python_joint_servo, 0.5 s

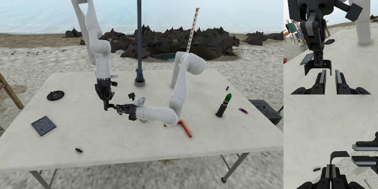R joints -4 12 -25 124 31 25 97, 473 -237 200, 42 1 -91, 56 79 26, 2. L joints 14 72 -24 52 -50 82 -42, 498 -166 185, -56 -79 -26, -72 62 -32, 18. Camera 1085 -98 741, -78 9 -62, 9 100 2
right.servo_j([-0.075, 0.204, -0.442, 2.156, 0.537, 0.441, 1.695])
right.gripper.move(0.002)
left.servo_j([0.239, 1.255, -0.419, 0.909, -0.879, 1.438, -0.728])
left.gripper.move(0.018)

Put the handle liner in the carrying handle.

right.gripper.move(0.000)
left.servo_j([0.259, 1.254, -0.424, 0.933, -0.887, 1.402, -0.717])
